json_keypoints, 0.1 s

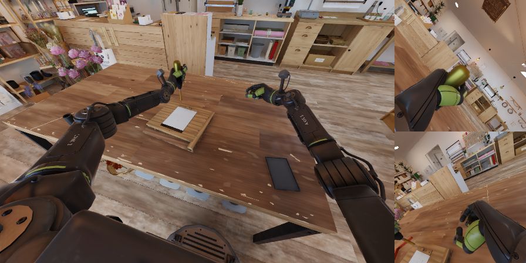R 749 -32 185, 13 90 -42, 99 -15 0, 5, tips 17 33 106, 18 62 108, 7 44 74, -10 40 66, -21 39 60. L 783 278 246, 70 -71 9, -70 -70 -15, 0, tips 36 -63 103, 20 -35 71, 5 -34 72, -9 -30 66, -21 -28 66. Base. Head 17 47. Camera 102 25 543, 65 20 -73, 29 -96 0
{"right": {"points": [732.9, -139.4, 235.8, 736.2, -29.8, 185.5, 761.2, -33.5, 185.4], "thumb": [17.5, 32.6, 105.8], "index": [17.7, 62.1, 108.2], "middle": [6.5, 43.6, 74.0], "ring": [-9.9, 40.3, 66.0], "little": [-20.9, 39.1, 59.6]}, "left": {"points": [699.7, 363.6, 235.9, 776.5, 271.3, 245.0, 790.4, 285.3, 247.9], "thumb": [36.3, -63.0, 102.5], "index": [19.6, -34.8, 71.5], "middle": [5.1, -33.6, 71.6], "ring": [-8.8, -29.6, 66.4], "little": [-21.0, -28.2, 66.3]}, "base": [0.0, 0.0, 0.000], "head": [0.294, 0.816]}

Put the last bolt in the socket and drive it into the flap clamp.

{"right": {"points": [732.5, -140.0, 236.0, 735.8, -30.4, 185.8, 761.0, -34.1, 185.7], "thumb": [17.5, 33.1, 105.4], "index": [17.4, 61.9, 108.1], "middle": [5.7, 43.7, 74.5], "ring": [-9.9, 40.0, 65.3], "little": [-21.5, 39.1, 59.0]}, "left": {"points": [699.6, 368.5, 233.5, 778.1, 277.5, 241.3, 792.1, 292.1, 244.4], "thumb": [34.5, -65.8, 101.3], "index": [20.6, -43.7, 57.4], "middle": [4.7, -44.6, 54.6], "ring": [-10.6, -43.5, 54.0], "little": [-21.3, -39.2, 45.4]}, "base": [0.1, 0.0, 0.000], "head": [0.292, 0.816]}
